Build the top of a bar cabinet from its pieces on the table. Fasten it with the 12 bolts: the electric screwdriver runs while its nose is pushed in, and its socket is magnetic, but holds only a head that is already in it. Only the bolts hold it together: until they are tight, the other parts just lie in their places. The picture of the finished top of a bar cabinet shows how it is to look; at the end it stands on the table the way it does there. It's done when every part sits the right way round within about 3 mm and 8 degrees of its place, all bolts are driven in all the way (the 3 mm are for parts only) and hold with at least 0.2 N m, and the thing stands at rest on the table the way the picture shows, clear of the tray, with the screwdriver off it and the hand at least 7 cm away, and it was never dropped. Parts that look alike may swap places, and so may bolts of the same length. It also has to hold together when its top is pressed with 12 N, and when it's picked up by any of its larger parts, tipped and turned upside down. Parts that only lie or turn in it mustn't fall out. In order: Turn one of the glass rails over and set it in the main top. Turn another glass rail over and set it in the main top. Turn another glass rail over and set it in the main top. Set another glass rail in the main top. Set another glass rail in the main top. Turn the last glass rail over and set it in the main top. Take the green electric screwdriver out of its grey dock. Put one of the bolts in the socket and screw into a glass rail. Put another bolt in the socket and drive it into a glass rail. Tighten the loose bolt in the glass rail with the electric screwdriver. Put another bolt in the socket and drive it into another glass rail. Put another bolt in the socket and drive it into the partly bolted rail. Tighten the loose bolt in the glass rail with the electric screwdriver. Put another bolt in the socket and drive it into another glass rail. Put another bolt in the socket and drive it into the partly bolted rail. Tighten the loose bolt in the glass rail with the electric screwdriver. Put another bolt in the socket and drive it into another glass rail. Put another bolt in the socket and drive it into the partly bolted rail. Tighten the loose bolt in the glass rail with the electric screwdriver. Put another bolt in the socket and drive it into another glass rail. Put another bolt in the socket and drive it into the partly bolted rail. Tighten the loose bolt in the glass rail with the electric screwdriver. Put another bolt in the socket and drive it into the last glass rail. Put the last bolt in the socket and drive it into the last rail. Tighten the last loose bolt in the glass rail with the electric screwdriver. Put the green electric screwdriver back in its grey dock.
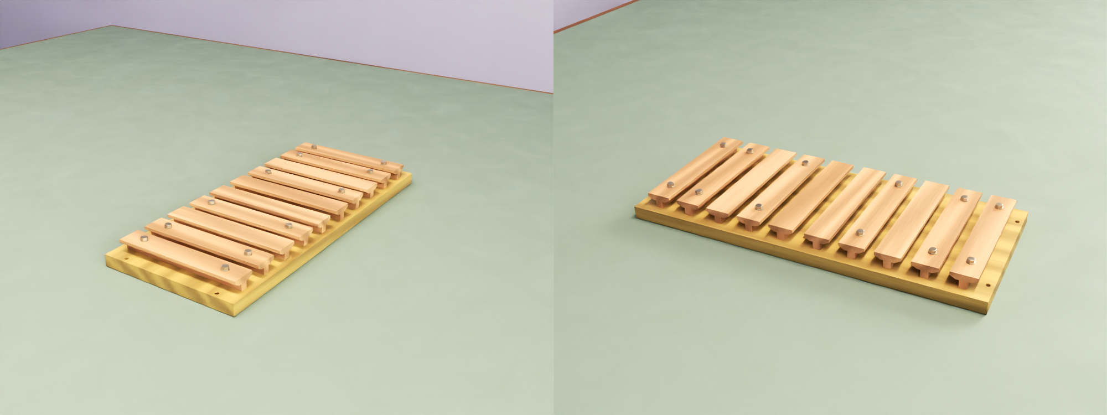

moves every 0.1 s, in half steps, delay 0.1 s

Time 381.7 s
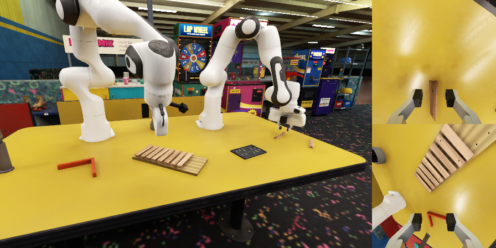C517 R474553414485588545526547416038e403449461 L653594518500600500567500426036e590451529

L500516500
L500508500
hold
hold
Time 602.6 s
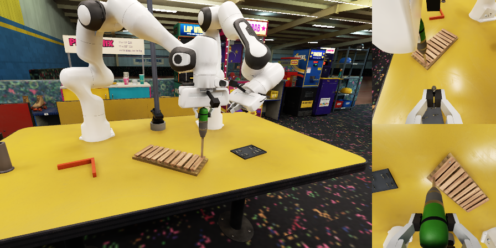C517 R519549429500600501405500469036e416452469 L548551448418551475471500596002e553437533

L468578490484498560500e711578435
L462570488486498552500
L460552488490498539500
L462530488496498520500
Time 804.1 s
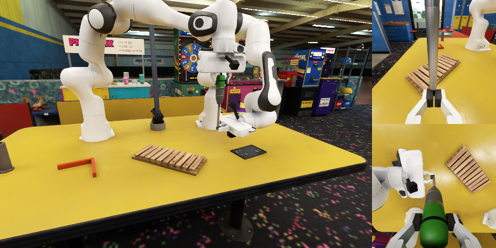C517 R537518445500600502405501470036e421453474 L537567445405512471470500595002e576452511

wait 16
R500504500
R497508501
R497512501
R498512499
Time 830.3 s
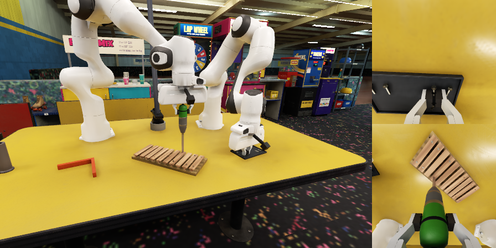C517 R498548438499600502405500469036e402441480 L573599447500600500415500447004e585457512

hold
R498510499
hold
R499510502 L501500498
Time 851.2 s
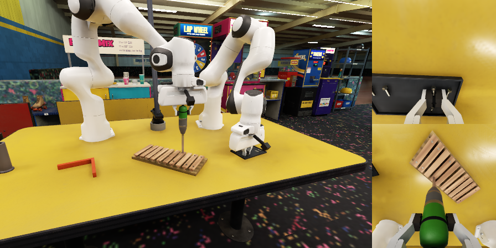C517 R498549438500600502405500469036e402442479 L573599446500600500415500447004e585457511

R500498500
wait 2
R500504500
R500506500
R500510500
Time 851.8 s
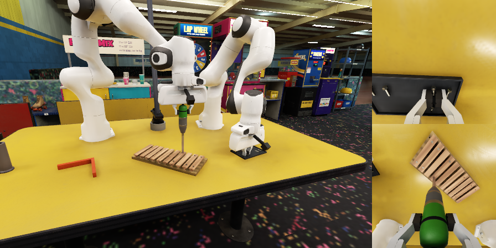C517 R498548438500600502405500469036e402442480 L573599446500600500415500447004e585457511

R499512502
R497512501
R498512499
hold
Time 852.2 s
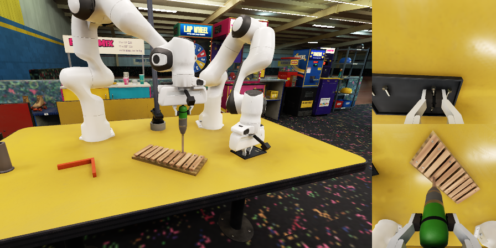C517 R498549438500600502405500469036e402442479 L573599446500600500415500447004e585457511

hold
hold
hold
hold
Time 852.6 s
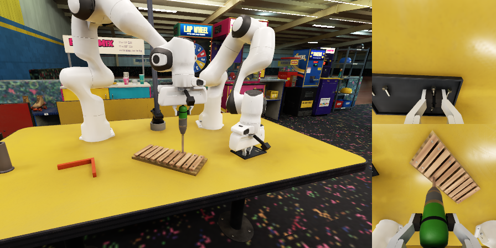C517 R498549438500600502405500469036e402442479 L573599446500600500415500447004e585457511

hold
hold
hold
hold
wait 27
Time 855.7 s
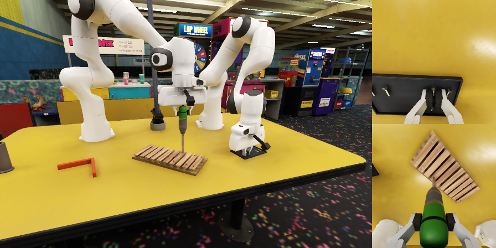C517 R498549438500600502405500469036e402442479 L573599446500600500415500447004e585457511

hold
hold
hold
hold
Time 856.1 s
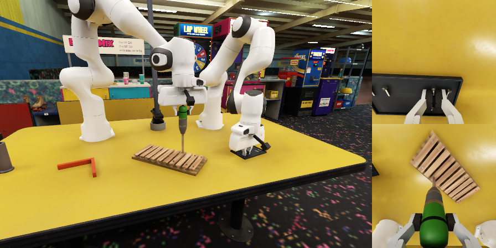C517 R498549438500600502405501469036e402442479 L573599446500600500415500447004e585457511

hold
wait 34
R498508499
R498502499
R501496496502500501500
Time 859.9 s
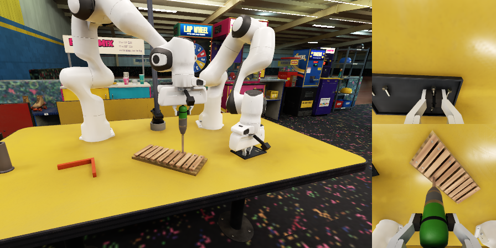C517 R498549438500600503405501469036e402442479 L573599446500600500415500447004e585457511

R504498487508500502500
R507502477513500504500
R508502469519500506500
R509506463523500507500
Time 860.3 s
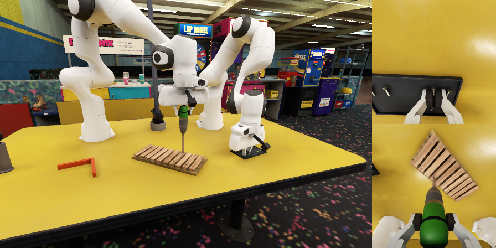C517 R499548434496599512405500469036e405444475 L573599446500600500415500447004e585457511

R512510455527502508500e527536439
R515512452527502508500
R515514450527500508500
R515518450527500508500
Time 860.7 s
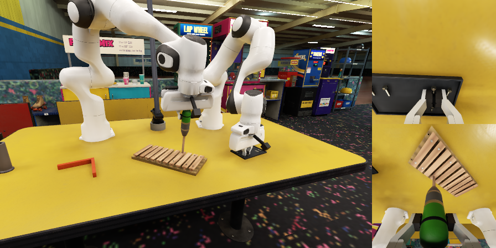C517 R502550426490595531405500469036e410450465 L573599446500600500415500447004e585457511

R515520450527502508500
R509508457519502506500
R498478472504500501500
R481456488483500495500
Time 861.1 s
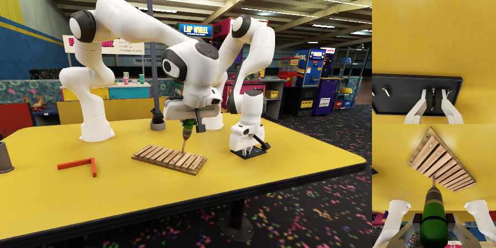C517 R504552416485587546405500470036e416463452 L573599446500600500415500447004e585457511

R461454505462500486500 L500500500
R440468513448500484500
R435470515447500483500
R446478513454498488500
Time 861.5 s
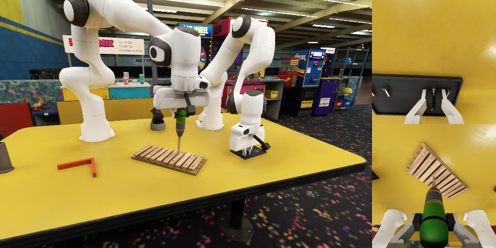C517 R493544418496599516405501470036e403445470 L573599446500600500415500447004e585457511

R465494506471500493500
R482506503486500498500 L500500500
hold
R500498500
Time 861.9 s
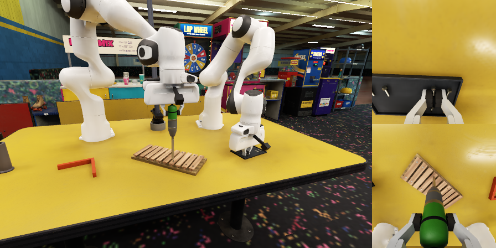C517 R488544419499600502405500470036e398441476 L573599446500600500415500447004e585457511

hold
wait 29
R501502503
R503508505
R505512506
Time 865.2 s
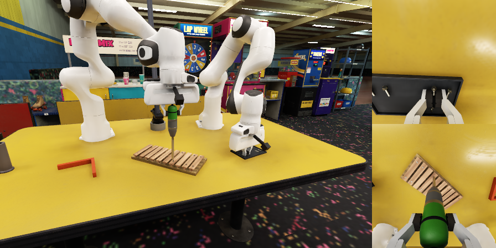C517 R489545419499600502405500470036e399441476 L573599446500600500415500447004e585457511

R503510503
R502506501
hold
hold
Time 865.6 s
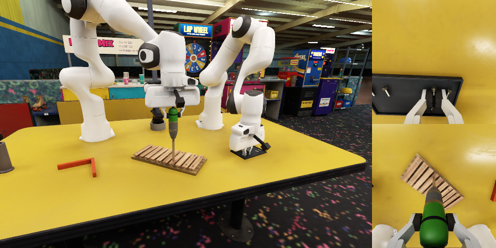C517 R489547419499600502405500470036e399442475 L573599446500600500415500447004e585457511

hold
hold
hold
hold
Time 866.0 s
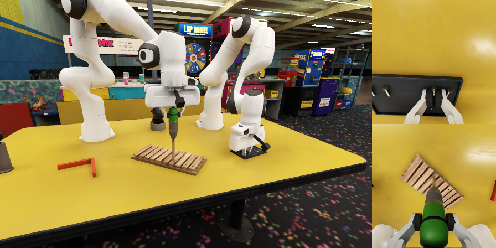C517 R489547419499600502405500470036e399442475 L573599446500600500415500447004e585457511

hold
hold
hold
hold
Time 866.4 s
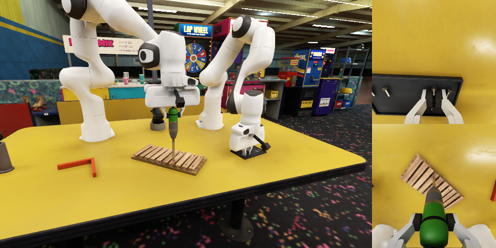C517 R489547419499600502405500470036e399442475 L573599446500600500415500447004e585457511

hold
hold
hold
hold
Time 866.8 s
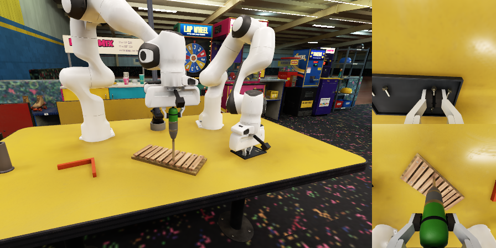C517 R489547419499600502405500470036e399442475 L573599446500600500415500447004e585457511

hold
hold
hold
hold
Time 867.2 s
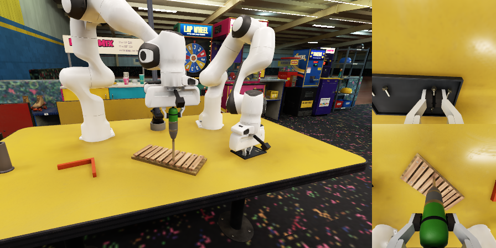C517 R489547419499600502405500470036e399442475 L573599446500600500415500447004e585457511

hold
hold
hold
hold
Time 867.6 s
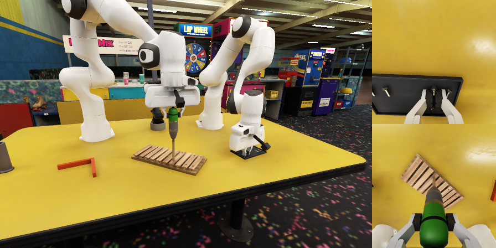C517 R489547419499600502405500470036e399442475 L573599446500600500415500447004e585457511

hold
hold
hold
hold
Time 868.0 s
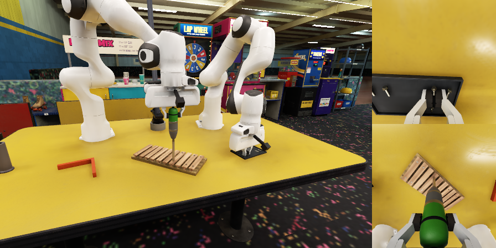C517 R489547419499600502405500470036e399442475 L573599446500600500415500447004e585457511

hold
hold
hold
hold
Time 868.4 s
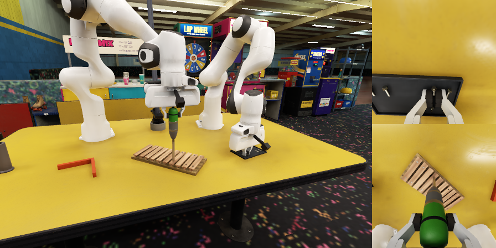C517 R489547419499600502405500470036e399442475 L573599446500600500415500447004e585457511

hold
hold
hold
hold
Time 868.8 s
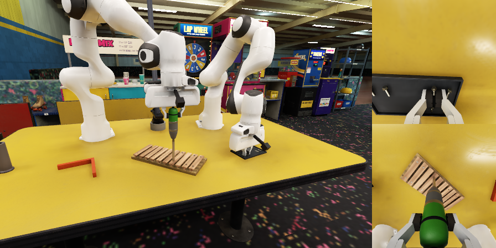C517 R489547419499600502405500470036e399442475 L573599446500600500415500447004e585457511

hold
R500500500
R499502502
R499506502
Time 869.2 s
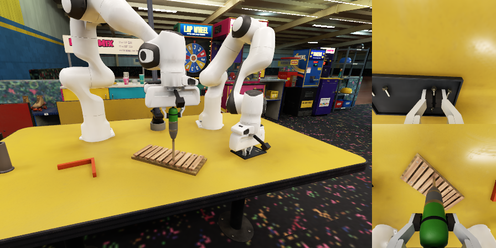C517 R489547419499600502405500470036e399442475 L573599446500600500415500447004e585457511

R499510502
R497512501
R497512501
R499512502
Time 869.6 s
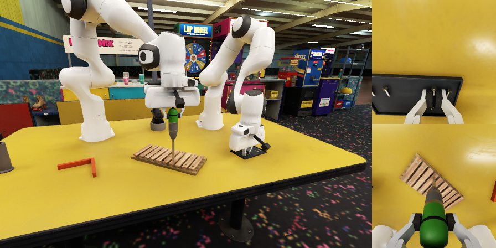C517 R489548420499600501405499470036e400442475 L573599446500600500415500447004e585457511

hold
R499508502
hold
hold
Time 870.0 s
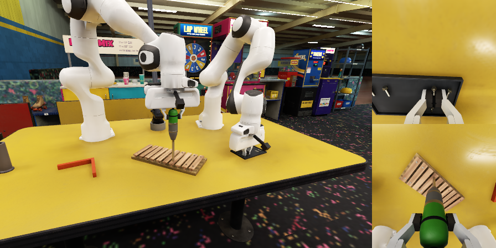C517 R489548420499600501405499470036e400442475 L573599446500600500415500447004e585457511

R499508504
hold
R501508503
hold
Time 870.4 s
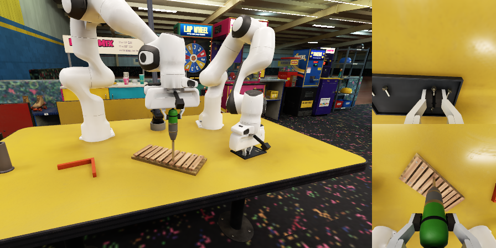C517 R489548420499600501405499470036e400442475 L573599446500600500415500447004e585457511

hold
R499508502
hold
R500508500
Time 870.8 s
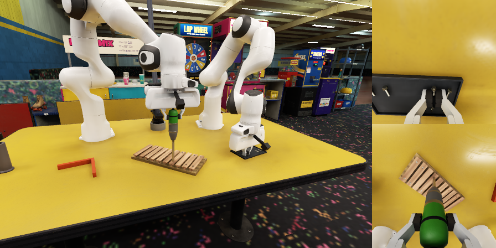C517 R489549420499600501405499470036e400442475 L573599446500600500415500447004e585457511

hold
hold
R499508502
hold
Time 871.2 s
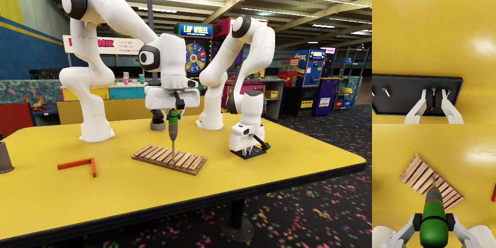C517 R489549420499600501405499470036e400442475 L573599446500600500415500447004e585457511

hold
hold
hold
hold
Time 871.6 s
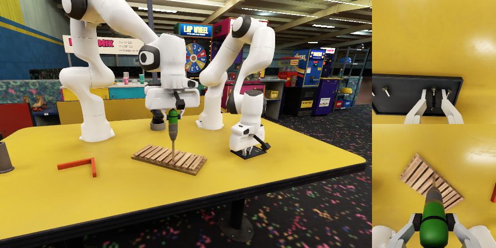C517 R489549420499600501405499469036e400442475 L573599446500600500415500447004e585457511

R499508502
R499510502
hold
hold
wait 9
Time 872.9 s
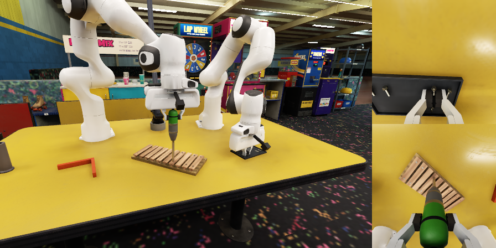C517 R489549420499600501405499470036e400442475 L573599446500600500415500447004e585457511

hold
hold
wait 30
R499506502 L500500500500500500495
R499500502
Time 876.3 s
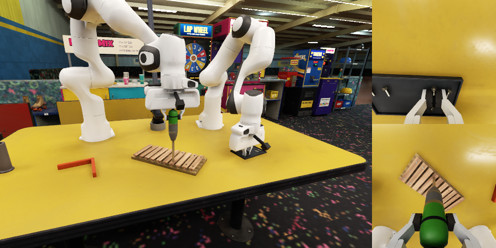C517 R489549420499600501405499470036e400442475 L573599446500600500415500447004e585457511

R501498496503500499500
R505498489508500500500
R508502480512500502500
R508504473516500503500
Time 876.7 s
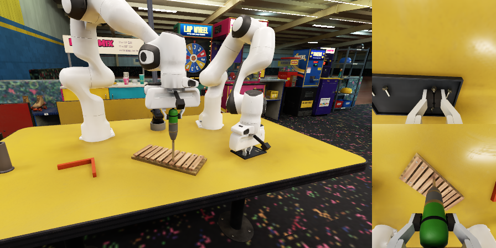C517 R490548418497600505405499470036e401444472 L573599446500600500415500447002e585457511

R508506467518500503500 L500492500
R511506459522500505500 L498478499
R513508458523500507500 L499450497498498499500
R514508456523502507500 L500420500498494499500
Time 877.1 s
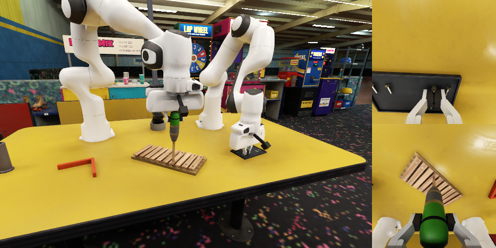C517 R491549412493598519405499469036e405448465 L573597446500600500415500447002e584456513

R514510456522502505500 L499414497494482494500
R516514457524502505500 L495434494486464490500
R515512459524500505500 L490462491482452484500
R514508467522500505500 L493482489483448480500e438484491
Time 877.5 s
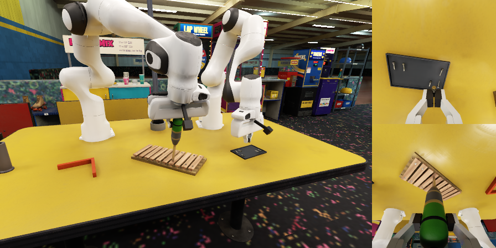C517 R494551402487591539405499470036e413463450 L572580445507600493427500431002e569444523

R510492476514500502500 L493494489484446478500e443492482
R502472488502500501500 L493496489486446477500
R499450504489500496500 L491496489489446476500
R492440525473500492500 L491494489492446472500
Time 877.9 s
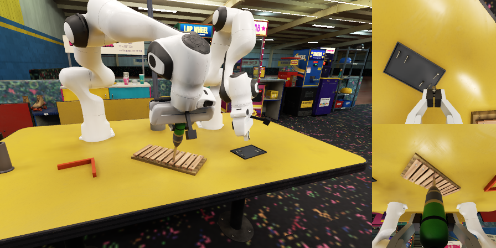C517 R496550398485588546405500469036e415468446 L571579443524596488456500410002e561443520

R486438540464500489500 L490494491494446473500
R483434549462500486500 L490492493496444472500
R483432549466500487500 L490494493500442473500
R484436545473500492500 L489494495503442471500
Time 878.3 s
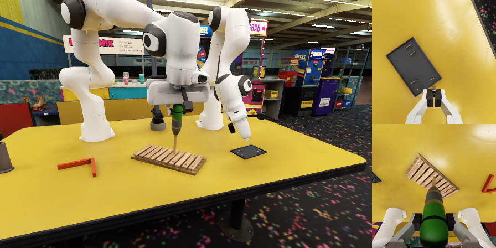C517 R493536406494597522405501470036e403446467 L569577441547588500501499400002e556444515

R488444540480500496500 L489494496506444473500
R487452536484500497500 L486492498508444475500
R486448538487500496500 L485492500512442476500
R483436547490500497500 L485494502513440479500
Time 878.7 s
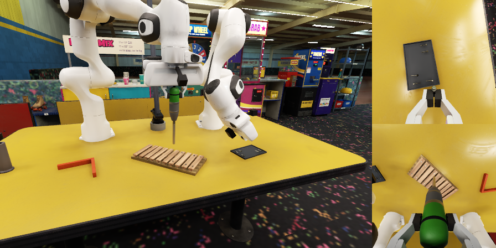C517 R490525415498600507405500470036e395439480 L567576440558578525542498409002e554449506

R483428553492500498500 L485496502516440482500
R487428557 L483496501518440483500
R489442549 L483494501519440485500
R494460534 L480494502520440489500
